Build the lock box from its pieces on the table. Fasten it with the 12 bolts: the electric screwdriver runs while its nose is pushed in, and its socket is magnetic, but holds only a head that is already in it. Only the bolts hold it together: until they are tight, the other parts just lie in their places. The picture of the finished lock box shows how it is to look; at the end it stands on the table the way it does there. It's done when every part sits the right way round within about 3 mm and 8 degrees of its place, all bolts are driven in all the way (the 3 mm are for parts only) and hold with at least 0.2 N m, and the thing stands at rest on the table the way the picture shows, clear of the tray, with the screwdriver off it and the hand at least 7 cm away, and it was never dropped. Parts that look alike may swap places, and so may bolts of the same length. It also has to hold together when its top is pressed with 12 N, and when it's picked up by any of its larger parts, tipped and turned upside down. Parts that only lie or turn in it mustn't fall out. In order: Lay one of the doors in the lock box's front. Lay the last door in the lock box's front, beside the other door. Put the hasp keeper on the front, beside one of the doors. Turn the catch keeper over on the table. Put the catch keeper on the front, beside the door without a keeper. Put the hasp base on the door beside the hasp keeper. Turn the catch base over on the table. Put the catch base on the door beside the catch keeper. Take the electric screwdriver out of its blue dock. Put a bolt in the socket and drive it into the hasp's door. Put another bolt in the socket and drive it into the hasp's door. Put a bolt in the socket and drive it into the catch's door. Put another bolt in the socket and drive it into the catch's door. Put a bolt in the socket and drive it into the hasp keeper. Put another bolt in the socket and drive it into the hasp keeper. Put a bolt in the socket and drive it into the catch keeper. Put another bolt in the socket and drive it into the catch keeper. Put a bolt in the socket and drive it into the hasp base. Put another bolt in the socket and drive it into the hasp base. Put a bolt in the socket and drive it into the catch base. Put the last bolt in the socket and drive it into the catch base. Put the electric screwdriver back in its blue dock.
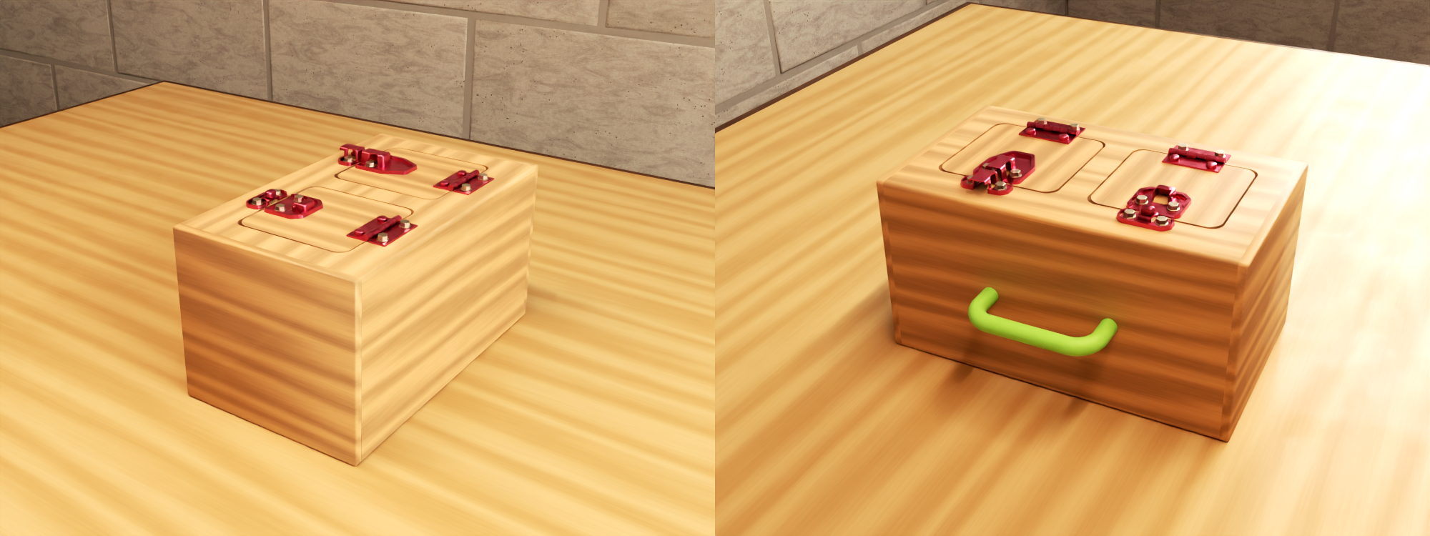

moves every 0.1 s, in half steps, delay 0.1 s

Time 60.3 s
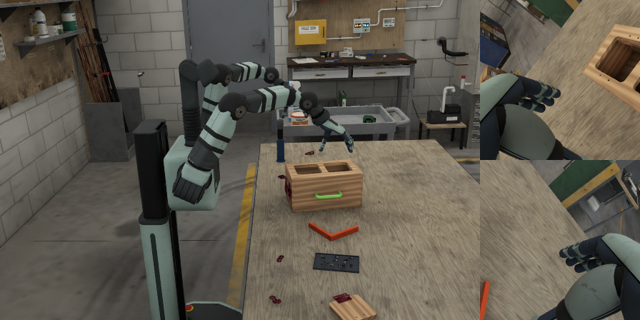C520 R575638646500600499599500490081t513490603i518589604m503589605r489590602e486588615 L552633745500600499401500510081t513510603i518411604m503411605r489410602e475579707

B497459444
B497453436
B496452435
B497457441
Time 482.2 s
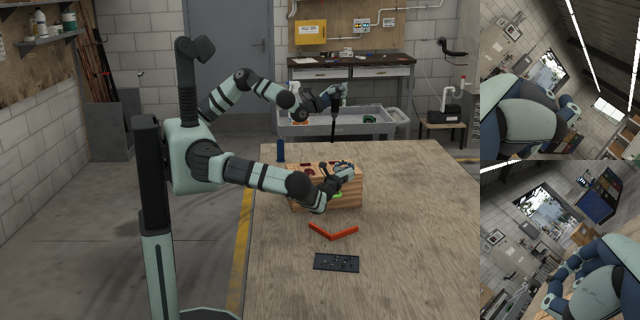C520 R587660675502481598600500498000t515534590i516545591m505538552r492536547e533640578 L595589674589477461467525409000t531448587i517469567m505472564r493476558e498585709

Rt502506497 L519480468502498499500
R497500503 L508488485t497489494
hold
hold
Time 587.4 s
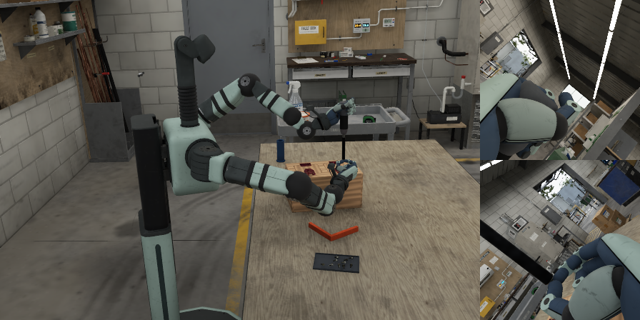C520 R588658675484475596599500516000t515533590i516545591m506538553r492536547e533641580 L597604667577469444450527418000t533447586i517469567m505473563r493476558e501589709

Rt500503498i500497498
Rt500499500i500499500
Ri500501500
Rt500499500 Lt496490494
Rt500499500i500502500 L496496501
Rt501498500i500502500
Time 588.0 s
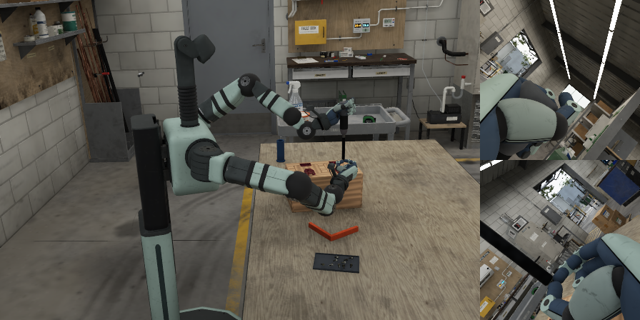C520 R588658675484475596599500516000t515532590i516546591m506538553r492536547e533641580 L597604667577470444450527418000t533447586i516469567m505473563r493476558e501589709

Rt500494501i499505500 Li500495476
Ri499505500m500499504r500499504
Ri499505500m500500505r500497505
Rm500500505r500498506
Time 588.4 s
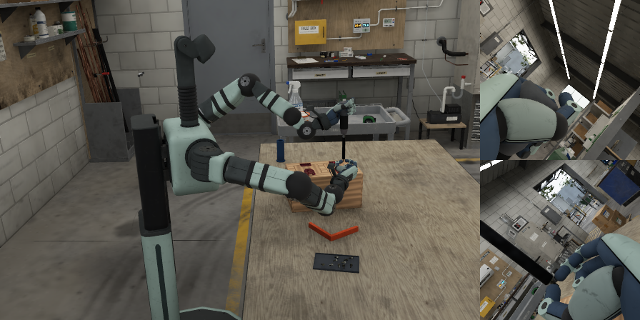C520 R588658675484475596599500516005t515527590i515551591m506537555r492535549e533641580 L597604667577469443450527418000t533447586i516469567m505473563r493476558e501589709

Rm500500505r500499505
Ri500500501 Li501495476
Rm500499503r500500502 Lt495490494
hold
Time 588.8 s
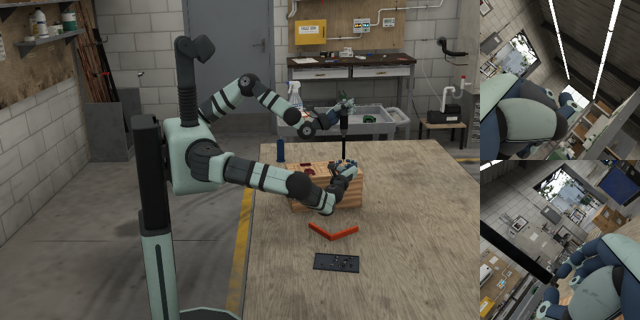C520 R588658675484475596599500516007t515526591i515553592m506537561r492534555e533641580 L597604667577469443450527418000t532447586i517469567m505473563r493476558e501589709

R497500499r500500501
R497500497m500500501 L496494501
R497504491 L496490506
R498508482498500501500 L495484510
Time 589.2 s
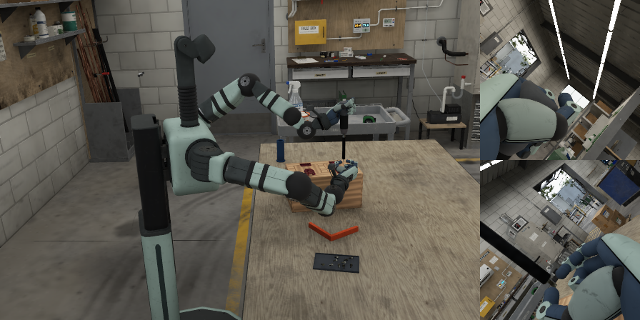C520 R588659675484475596599500516006t515526591i515553592m506537562r492534555e533641580 L597603667577469443450527418000t532447586i517469567m505473563r493476558e501589709

R498514469494500500500 L494482519500498500500i500495476m500490480
R495520455487502498500t500502499i500497499r500500499 L496482533500496500500
R490530438477504495500t500505498i501494497m500500497r500500498 L498484549500496500500t496490494
R485534425468506494500t501508497i502492496r500500497 L494490565500494500500i500494476
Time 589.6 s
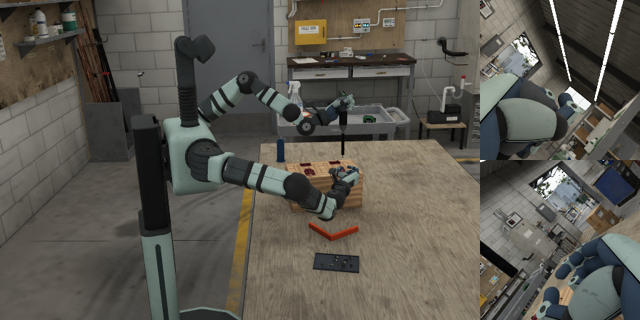C520 R588663667485482597599501515005t515527590i515551592m506537562r492534555e532640576 L597600672578469445452527417000t532447586i517469567m504473563r493476558e500587711

R481538418460506494500i501494497 L493496572500494500500
R477542413456508494500t501505498i501496499m500500497r500500498 L494500578501492502500e488488521
R478544410454508494500t499496502i498505503m500500503r500500503 L496500582501492502500t497490494
R480546408452508495500i499506503m500499503r500500503 L494498584500492500500
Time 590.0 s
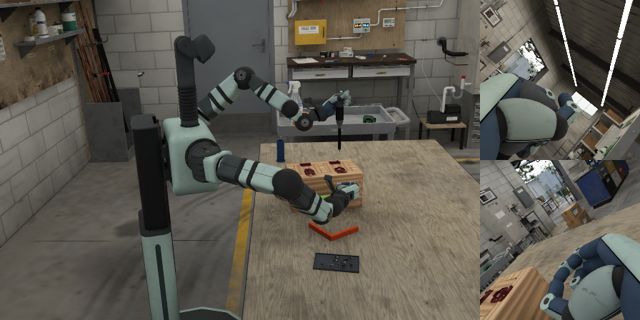C520 R584673648491512599600500509000t516534588i516545589m506537558r492534552e524632562 L597600688580469449456527414000t532447586i517469567m504473563r493476558e497584717

R480546410453508497500m500500504 L495500586500492500500
R481546411451508498500 L494502584500492500500
R482546413451508498500 L494510578500492500500
R482546413451508498500 L496524571500492500500
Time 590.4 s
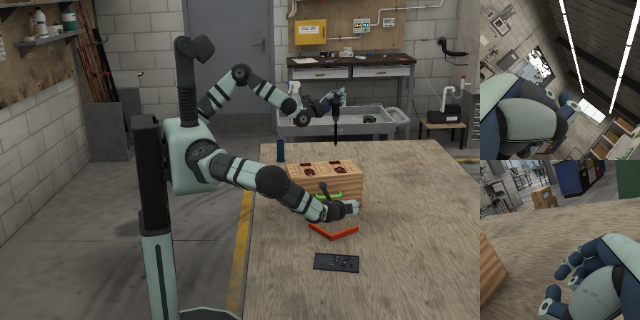C520 R581684629498545589600500503002t514529590i515550591m506536563r492534555e513624551 L597601706583469453461527412000t532447586i517469567m504473563r493476558e494581722

R482548413451510499500 L499538566500492500500
R480546416452510501500 L499548559500492500500
R480544416452508501500 L498556556501492502500
R480544416452508501500e470504480 L494556553501494502500
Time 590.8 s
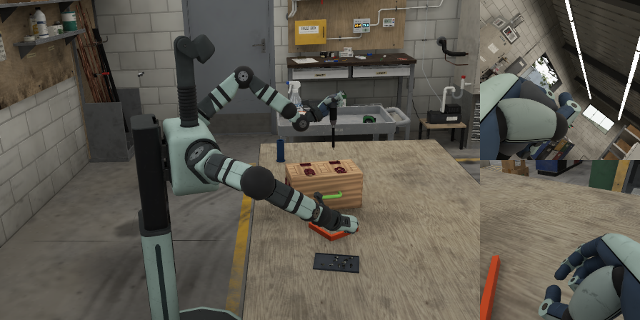C520 R577697607503576565600500495003t514529590i515551591m506537563r492534555e502621543 L597612721586469459466527410000t532447586i517469567m504473563r493476558e497586725

R479544418454508503500 L492550547500494500500
R478546423457508504500 L494542534
R482544432461508503500 L498532524498496501500
R487538449469506502500 L497516511t496490494
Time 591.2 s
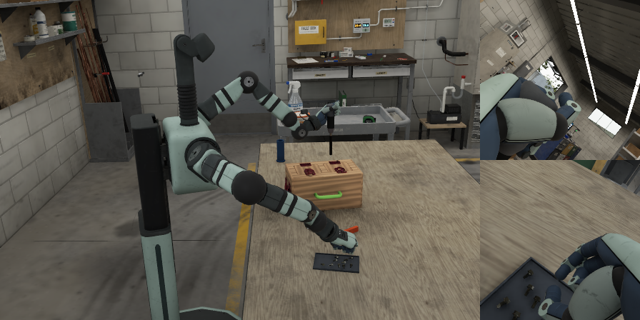C520 R573707591504591541599500490003t514529590i515551591m506537563r492534555e498623540 L597621728587469461469527409000t532447586i517469567m504473563r493476558e500590727

R491528467480504503500 L497508505m501489480
R492520484 L496502501
R496510493 L496498501
R497502499
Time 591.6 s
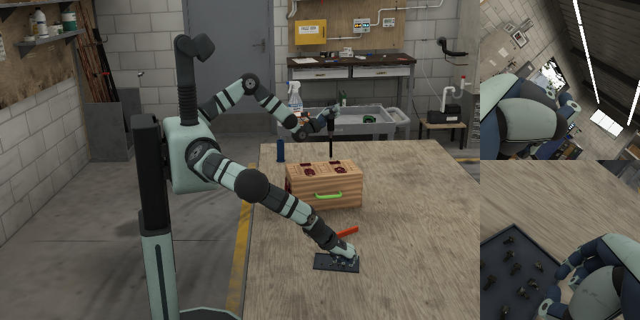C520 R572713585503596529599500487003t514529590i515551591m506537563r492534555e499622541 L597623729587469462470526408000t532447586i517469567m505473563r493476558e501592727

hold
Lr501487482
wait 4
Lr501487483
hold
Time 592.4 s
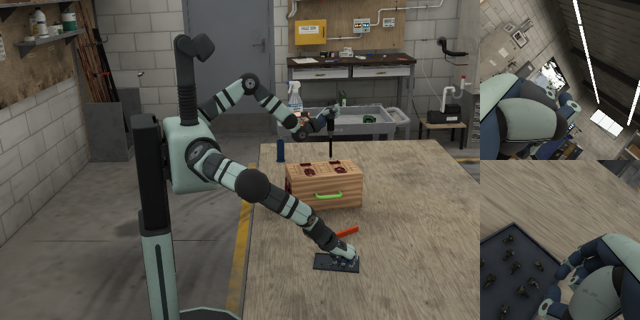C520 R572713585504596529599500487003t514529590i515551591m506537563r492534555e500622541 L597623729587469462470526408000t532447586i517469567m505473563r493476557e501592727

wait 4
Li499495476
hold
hold
Lt495490494i500494476
hold
hold
Li500495476
hold
hold
Lt496490494
hold
hold
L496498501
L498500501t497490494
L498504501
L497508499
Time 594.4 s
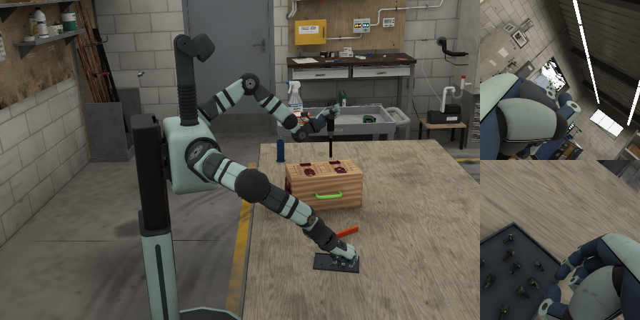C520 R572713585504595529599500487003t514529590i515551591m506537563r492534555e500622541 L597623729587469462470526408000t532447586i516469567m505473563r493476558e502592727

L497508499r501487484
L496506501i501495476
L496502501
L496500501
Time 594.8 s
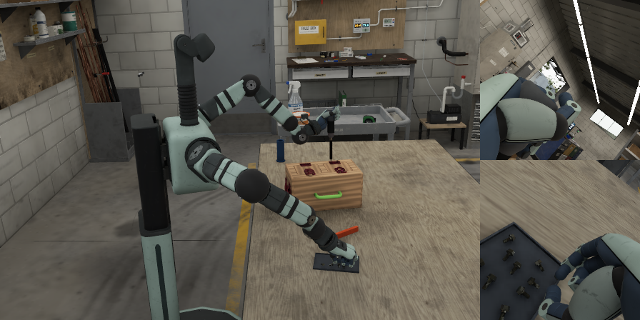C520 R572713585504596529599500487003t514529590i515551591m506537563r492534555e500622541 L597625729587469462470526408000t533447586i517469567m505473563r493476558e502593727

hold
hold
hold
Li500494476
hold
hold
hold
hold
hold
hold
Lt496490494
Li500494476
Lm500489480
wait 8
Lt495490494
hold
hold
hold
hold
L494498502
L495498504
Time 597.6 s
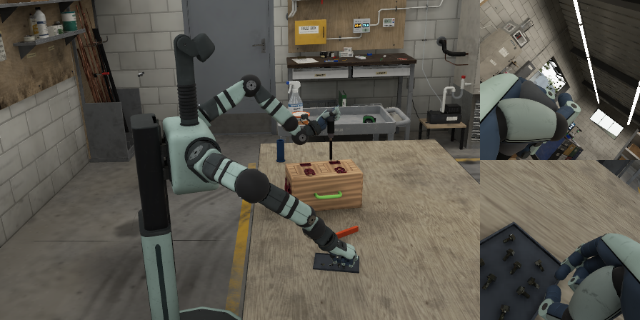C520 R572713585504595529599500487003t514529590i515551591m506537563r492534555e500622541 L597625728587469462470526408000t532447586i517469567m504473563r493476558e502593727

L495498504t496490494r500487484
L497500503
L496502501
L496502501m501489480
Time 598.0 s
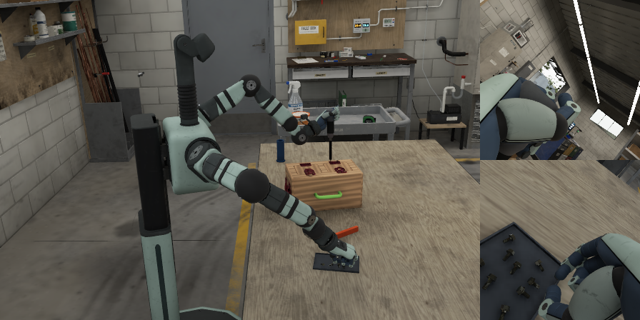C520 R572713585504595529599500487003t514529590i515551591m506537563r492534555e500622541 L597626729587468462470526408000t532447586i517469567m504473563r492476558e502593727

Lt497490494
hold
hold
L497502503
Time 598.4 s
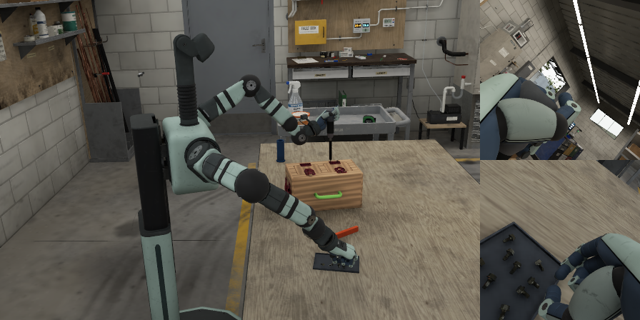C520 R572713585504595529599500487003t514529590i515551591m506537563r492534555e500622542 L597626729587469462470527408000t532447586i517469567m505473563r492476558e502593727

Lr501487484
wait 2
L497500503
L496498501
L496496501
L494494502
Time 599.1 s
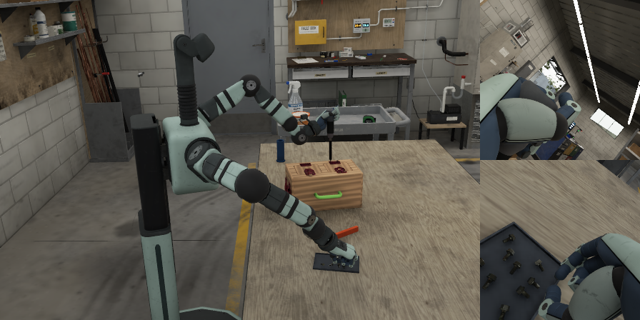C520 R572713585504596529599500487003t514529590i515551591m506537563r492534555e500622542 L597626729587469462470526408000t533447586i517469567m505473563r493476558e502593727

L496492501
L496490501r501487483
hold
hold
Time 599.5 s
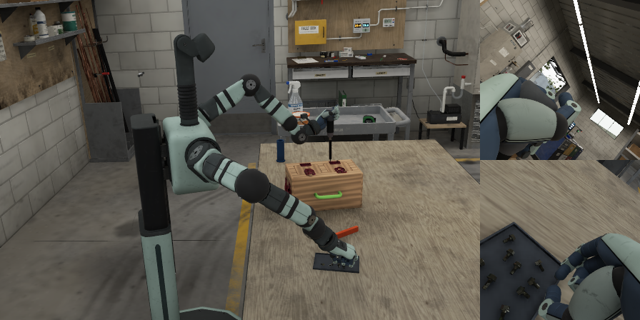C520 R572713585504595529599500487003t514529590i515551591m506537563r492534555e500622541 L597625729587469462470526408000t533447586i517469567m505473563r493476558e502593727

hold
Lt496490494
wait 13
Lt495490495
hold
hold
hold
hold
Lm500489480
hold
Lt496489493
hold
L498498501
L498500501
hold
L497500499
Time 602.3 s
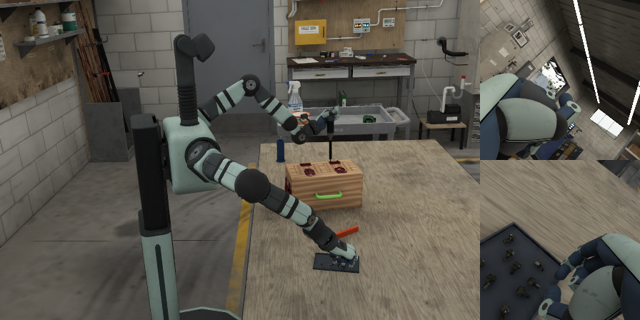C520 R572713585504595529599500487003t514529590i515551591m506537563r492534555e500622541 L597625729587469462470526408000t532447586i517469567m504473563r493476558e502593727

L497500499t497490494
L498502501
L499502503
L497502503
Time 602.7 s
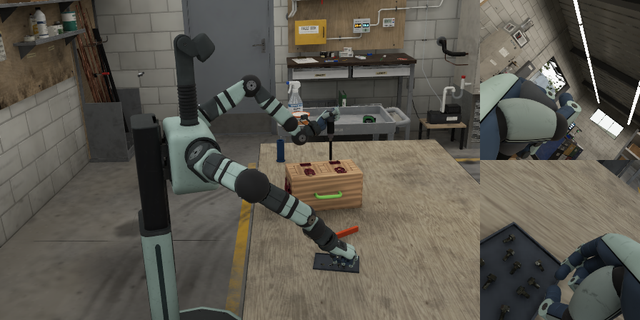C520 R572713585504595529599500487003t514529590i515551591m506537563r492534555e500622541 L597626729587469462470526408000t533447586i517469567m504473563r493476558e502594727

L496502501
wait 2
L496498501
hold
Lm501489480
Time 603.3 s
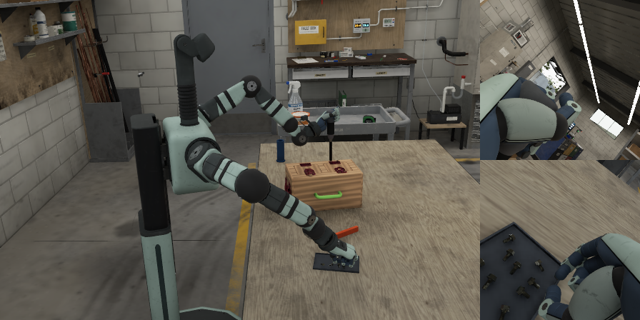C520 R572713585504595529599500487003t514529590i515551591m506537563r492534555e500622541 L597627729587469462470526408000t533447586i517469567m504473563r493476558e503594727

hold
hold
hold
hold
Lt496489494
hold
hold
hold
hold
hold
hold
hold
hold
Lt495489493
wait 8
Lt496489494
hold
hold
L496498501
L496500501t496489493
L496502501
L498504501
L498506501r501488482
L498510501
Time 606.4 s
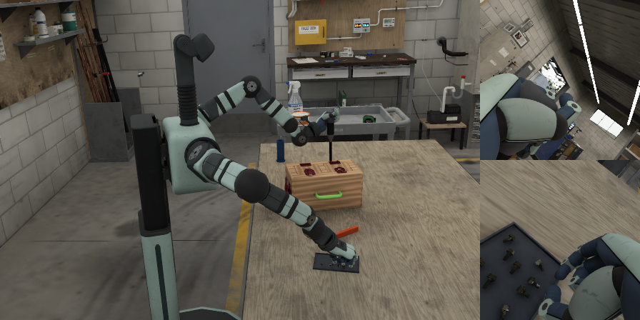C520 R572713585504595530599500487003t514529590i515551591m506537563r492534555e500622542 L597627728587469462470527408000t532447587i517469567m505473563r493476558e503595727

L500512500
L501512502
L499512503
L499512503r501487483
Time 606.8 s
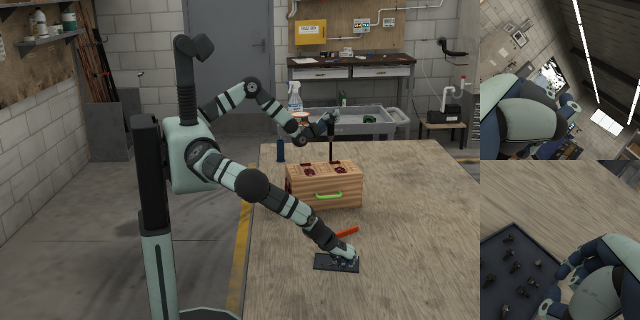C520 R572713585504595530599500487003t514529590i515551591m506537563r492534555e500622542 L597628728587469462470527409000t532447587i517469567m505473563r493476557e503595727

L499510503500500500500
L497510503
L497510503
Lt497489494
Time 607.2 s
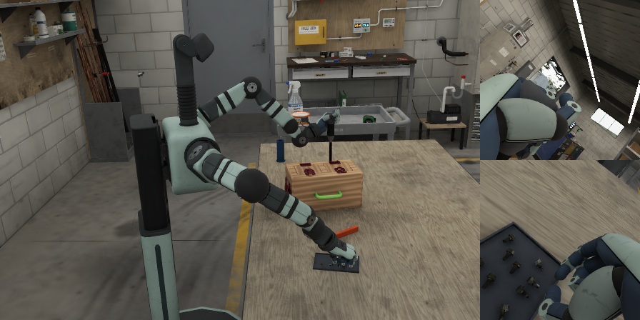C520 R572713585504595530599500487003t514529590i515551591m506537563r492534555e500622542 L597628728587470462470527409000t532447587i517469567m505473563r493476557e504596727

hold
L499510503
Lm500489480
hold
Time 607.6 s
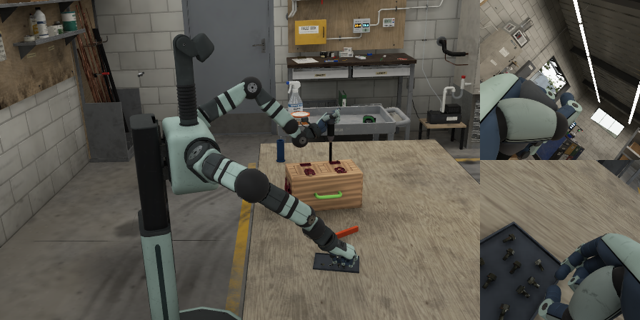C520 R572713585504595529599500487003t514529590i515551591m506537563r492534555e500622542 L597629728587470462470527409000t533448587i517469567m505473563r493476557e504596727

L497510503
Lt495489493
hold
L496510501
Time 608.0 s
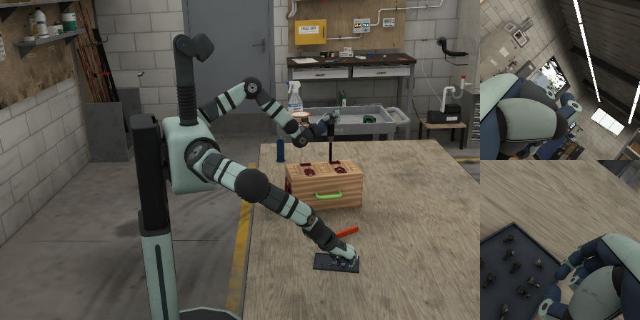C520 R572713585504595530599500487003t514529590i515551591m506537563r492534555e500622542 L597629728587470462470527409000t533447587i517469567m505473563r493476557e504596727

hold
hold
L499510503
hold
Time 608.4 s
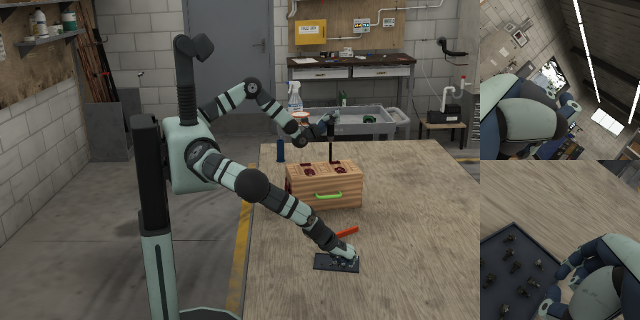C520 R572713585504595529599500487003t514529590i515551591m506537563r492534555e500622542 L597629728587470462470527409000t533447586i517469567m505473563r493476557e504596727

L497510503
L497510503
hold
L499510503r501487484
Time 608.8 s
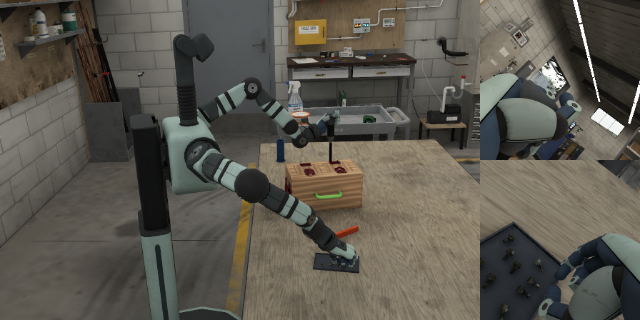C520 R572713585504595530599500487003t514529590i515551591m506537563r492534555e500622542 L597629728587470462470527409000t533447586i517469567m505473563r493476557e504596727

hold
L496510501
hold
hold
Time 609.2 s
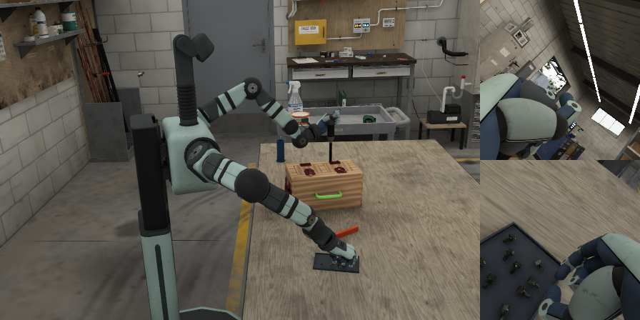C520 R572713585504595530599500487003t514529590i515551591m506537563r492534555e500622542 L597629728588470462470527408000t533447586i517469567m504473563r493476558e504596727

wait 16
Lm501489480
hold
hold
hold
hold
hold
hold
hold
hold
hold
hold
hold
Lm500489480
hold
hold
hold
hold
hold
hold
hold
hold
hold
hold
hold
hold
hold
Lr500487484
hold
hold
hold
hold
hold
hold
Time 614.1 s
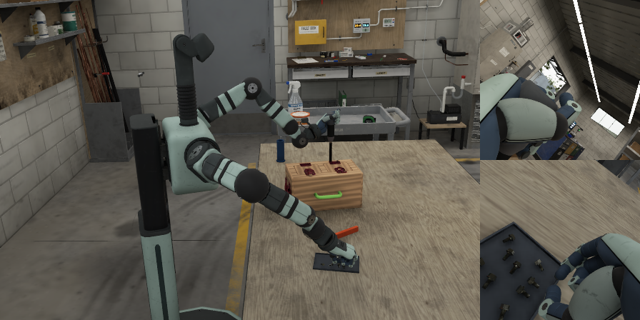C520 R572713585504595530599500487003t514529590i515551591m506537563r492534555e500622542 L597629728587470462470527409000t533447586i517469567m505473563r493476558e504596727

hold
hold
hold
hold
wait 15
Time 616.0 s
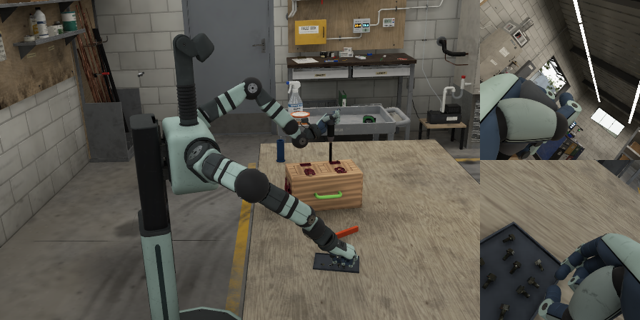C520 R572713585504595530599500487003t514529590i515551591m506537563r492534555e500622542 L597629728587470462470527409000t533447586i517469567m505473563r493476558e504596727

hold
Lr501487484
Lt495489494
hold
hold
hold
hold
hold
hold
hold
hold
Lt496489493
hold
hold
Lr501487483
hold
hold
hold
hold
hold
hold
hold
hold
hold
Lm501489481
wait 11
Lm500489480
hold
hold
hold
hold
hold
R499500503497498499500
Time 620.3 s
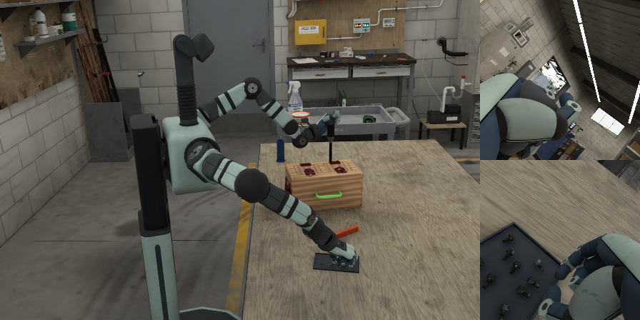C520 R572713585504595530599500487003t514529590i515551591m506537563r492534555e500622542 L597629728587470462470527409000t533447586i517469567m505473563r493476558e504596727

R500504506499496496500 L497508503r500487484
R501508510498494494500 L497506503
R502514512499494492500 L497502503
R501518515499494492500 L497496503
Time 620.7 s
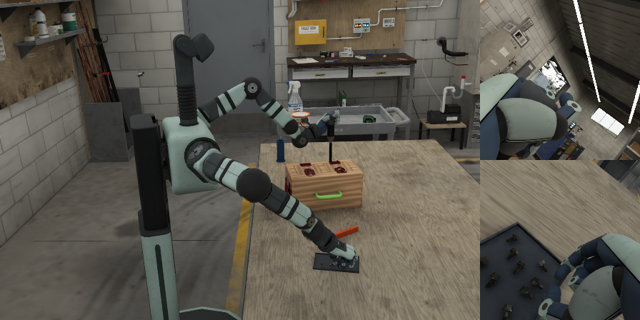C520 R572715586506596529600496491003t514529590i515551591m506537563r492534555e502623543 L597629728587470462470527409000t533447586i517469567m505473563r493476558e504596727

R500520513500494494500 L495492504
R501518508501496496500 L495488504
R499514504 L495478504
R498508501499500498500 L494468502
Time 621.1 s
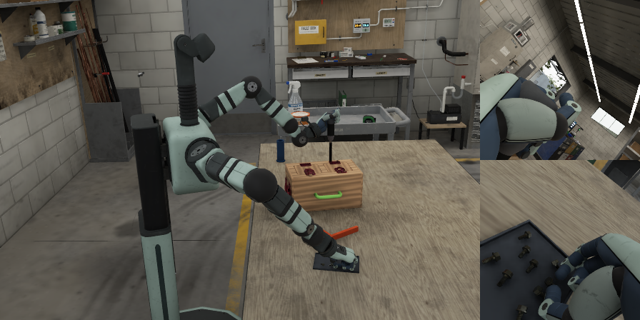C520 R573719588508595529600493494002t514529590i515551591m506537563r492534555e505624545 L597628729587469462470526408000t533447586i517469567m504473563r492476558e503595727

L494468500
R496502499t500499501 L496472499
L498480501
L499486503
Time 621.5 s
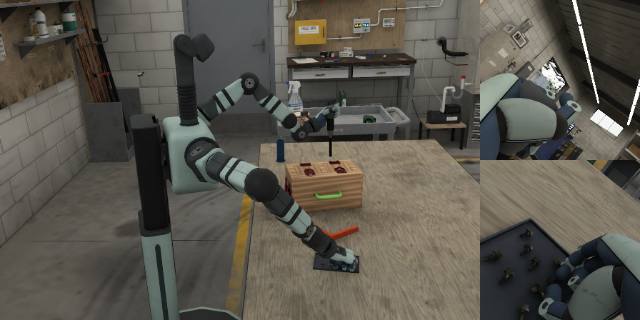C520 R573720588509595529600493494002t515530589i515551591m506537563r492534555e506624545 L597622729587469462470527408000t533447586i517469567m504473563r492476558e501591728

Rt500498502
L498496501
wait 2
Rt500498502 Lr501487483
Rt500500502i500499501 L496498501
Rt500501500i500499499m500500499
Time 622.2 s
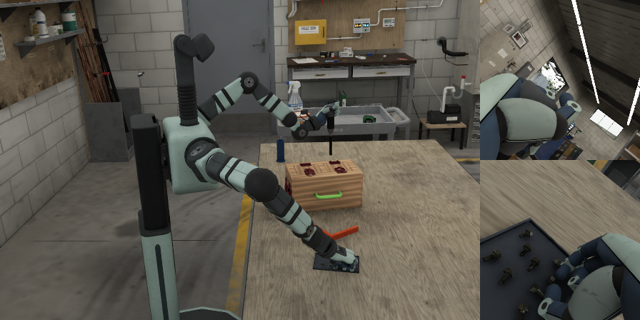C520 R573720588509595529600493494002t515529590i515551592m506537563r492534555e506624545 L597621729587469462470527409000t533447586i517469567m504473563r492476558e500590728

Rt500503499i500496498m500500498r500500498
Rt500506497i501493496m500500497
Rt500506497r500500497
Rt500505498m500500497
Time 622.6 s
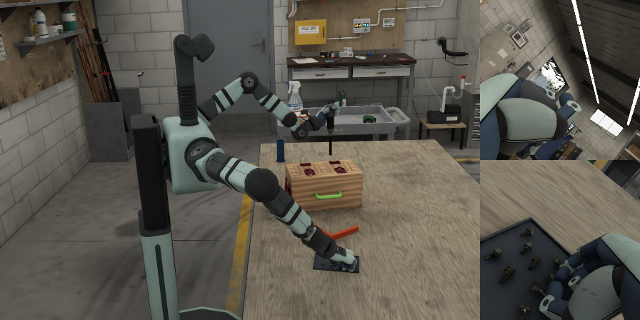C520 R573720588509595529600493494000t515533588i516546589m506537560r492534554e506624545 L597621729587469462470527409000t533447586i517469567m504473563r492476558e500590728

Rt499497503i499504503m499500502r500500502
Rt500498502i500501502
Rt500501500i500498500m500500501r500500501
Rt500505498i501493497m500500497r500500498
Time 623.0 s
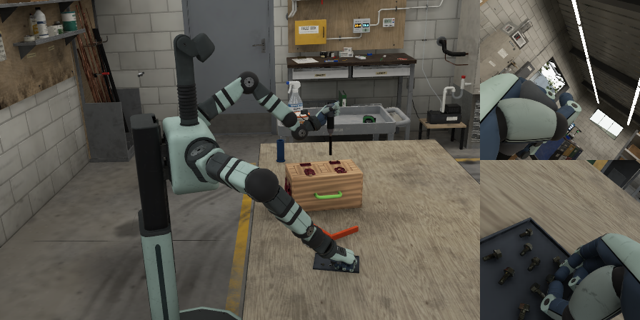C520 R573720588509595529600493494000t515533589i516548591m505536561r492534555e506624545 L597621729587469462470527409000t533447586i517469567m504473563r492476558e500590728

Rt500498502i500500501m500500501r500500501
R498498501i500502501
Rt500497503m500500502
Rt499497503m500500501 Lr501487484
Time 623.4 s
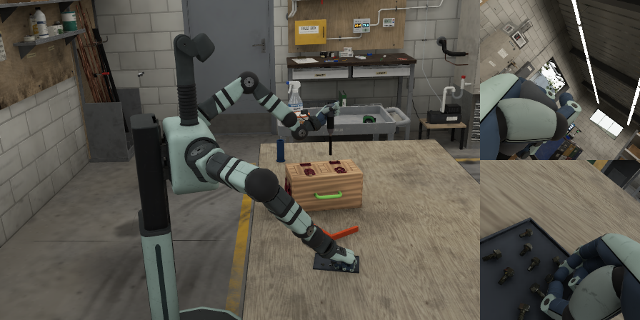C520 R573720588509595529600493494000t515533589i516548592m505536562r492534555e506624545 L597621729587469462470527409000t533447586i517469567m504473563r492476558e500590728

hold
Rt499497502
Lm501489481
Rt500496502
R494502502
R494504502t500500501i500498500
Rt500504501i500495500
